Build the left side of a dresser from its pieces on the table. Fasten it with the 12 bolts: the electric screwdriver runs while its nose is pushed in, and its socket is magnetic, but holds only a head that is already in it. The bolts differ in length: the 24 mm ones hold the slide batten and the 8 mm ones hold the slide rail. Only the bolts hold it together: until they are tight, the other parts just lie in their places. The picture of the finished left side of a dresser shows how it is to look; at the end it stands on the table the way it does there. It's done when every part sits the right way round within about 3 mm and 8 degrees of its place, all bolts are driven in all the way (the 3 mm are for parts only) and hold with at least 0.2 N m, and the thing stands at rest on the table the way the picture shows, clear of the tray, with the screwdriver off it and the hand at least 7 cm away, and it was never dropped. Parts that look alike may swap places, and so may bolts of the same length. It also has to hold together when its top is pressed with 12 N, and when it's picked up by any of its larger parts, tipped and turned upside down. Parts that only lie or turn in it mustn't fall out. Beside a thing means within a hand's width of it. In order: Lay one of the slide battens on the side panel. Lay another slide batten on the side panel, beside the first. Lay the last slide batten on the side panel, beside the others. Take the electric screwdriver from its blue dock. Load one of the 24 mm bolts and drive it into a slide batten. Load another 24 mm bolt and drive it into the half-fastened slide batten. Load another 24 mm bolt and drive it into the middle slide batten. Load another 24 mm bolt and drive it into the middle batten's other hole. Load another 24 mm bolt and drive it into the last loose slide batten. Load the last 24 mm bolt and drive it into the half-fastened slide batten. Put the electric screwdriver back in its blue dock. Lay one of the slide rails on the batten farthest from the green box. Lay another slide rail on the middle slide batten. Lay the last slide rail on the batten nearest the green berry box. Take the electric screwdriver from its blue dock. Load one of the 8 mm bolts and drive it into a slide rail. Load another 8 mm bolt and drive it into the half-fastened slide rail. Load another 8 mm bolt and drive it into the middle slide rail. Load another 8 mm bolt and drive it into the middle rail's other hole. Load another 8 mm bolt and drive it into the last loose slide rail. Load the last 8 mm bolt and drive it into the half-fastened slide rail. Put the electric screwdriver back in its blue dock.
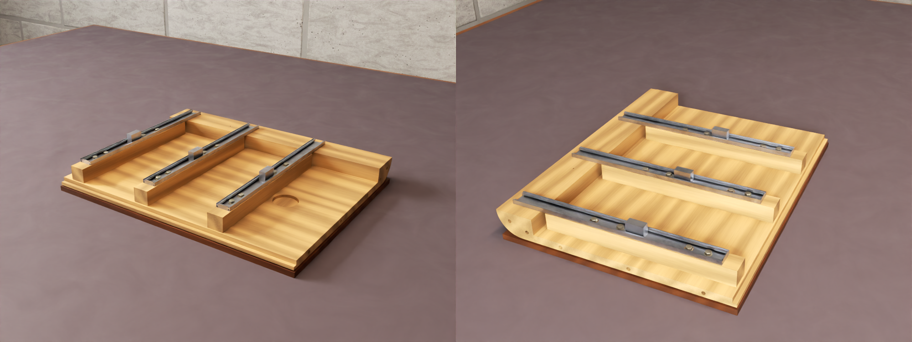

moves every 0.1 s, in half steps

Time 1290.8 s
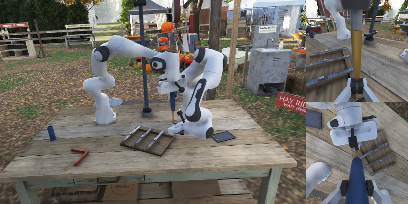C523 R526620557501600501414501449032e420550611 L526670557436519574576500565002e590567586

R500508500
R500510500
R500512500
R500510500
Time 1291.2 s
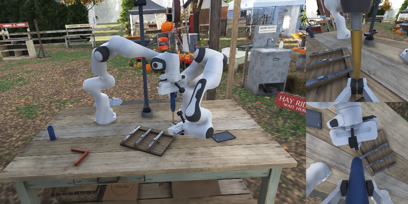C523 R526621557501600501414501449032e420550611 L526670557436519574576500565001e590567586

hold
R498508500
hold
R500508500
